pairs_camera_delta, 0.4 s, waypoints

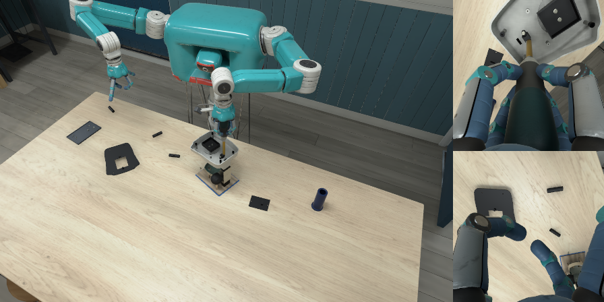R -452 -273 1314, 1 67 74, 96 21 -21, 12, tips 0 -12 111, 96 0 109, 0 13 112, -95 0 109. L -8 -77 1104, 2 66 75, -80 -44 41, 22, tips 0 20 122, 17 0 123, 0 -16 123, -18 0 123. Base. Camera 1079, -1 -67 -74

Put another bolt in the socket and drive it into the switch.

R: position x=+0 y=+0 z=+0 grip=+1 thumb thumb_x=+0 thumb_y=+0 thumb_z=+0 index index_x=+0 index_y=+0 index_z=+0 middle middle_x=+0 middle_y=+0 middle_z=+0 ring ring_x=-1 ring_y=+0 ring_z=-1 | L: position x=-1 y=-2 z=-2 rotation rx=-0.1 ry=+0.0 rz=+0.0 grip=-15 thumb thumb_x=+2 thumb_y=-23 thumb_z=-13 index index_x=-31 index_y=+2 index_z=-21 middle middle_x=+8 middle_y=+32 middle_z=-24 ring ring_x=+28 ring_y=+3 ring_z=-18 | base forward=+0 left=+0 turn_left=+0.0
